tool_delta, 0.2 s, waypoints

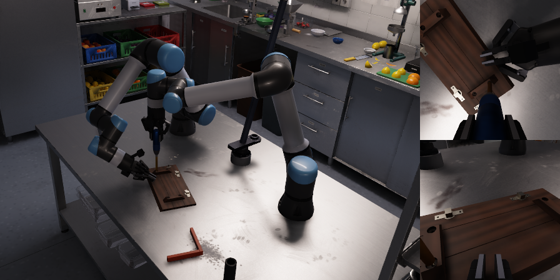R -208 1094 1556, 85 53 -3, -3 0 -100, 10. L -186 919 1621, 0 100 0, -96 0 27, 32. Camera 1892, 3 50 87, 100 -5 0

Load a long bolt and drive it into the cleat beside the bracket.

R501500500500501500500 L500500501500500500490
